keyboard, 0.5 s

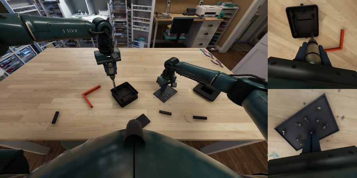R 203 496 438, 0 100 0, -93 0 -36, 3. L -121 320 408, 0 100 0, -94 0 -34, 33. Base. Head 0 48. Camera 1271, 0 74 67, 100 0 0

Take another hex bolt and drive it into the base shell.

R> a4 r29 s1 e2 j1 z3 L> x33
